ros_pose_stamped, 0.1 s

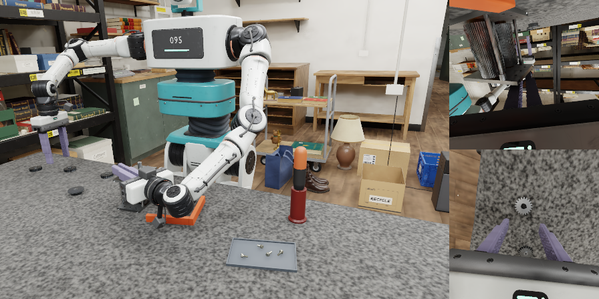R 346 -446 55, 0 0 -100, 98 17 0, 70. L 462 -7 119, -26 -96 6, 97 -26 0, 8. Base. Camera 1063 647 451, -84 -44 -32, -45 89 -3
right_pose: {position: {x: 0.3463, y: -0.4457, z: 0.0551}, orientation: {x: -0.642, y: -0.766, z: -0.001, w: 0.001}}
right_gripper: {position: 0.0696}
left_pose: {position: {x: 0.4618, y: -0.0069, z: 0.1188}, orientation: {x: 0.544, y: 0.418, z: -0.576, w: 0.444}}
left_gripper: {position: 0.0083}
base: {forward: 0.0000, left: 0.0000, turn_left: 0.000}

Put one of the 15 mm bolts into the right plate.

right_pose: {position: {x: 0.3465, y: -0.4456, z: 0.0548}, orientation: {x: -0.643, y: -0.766, z: -0.001, w: 0.001}}
left_pose: {position: {x: 0.4619, y: -0.0079, z: 0.1170}, orientation: {x: 0.544, y: 0.418, z: -0.576, w: 0.444}}
left_gripper: {position: 0.0000}
base: {forward: -0.0002, left: -0.0001, turn_left: 0.000}
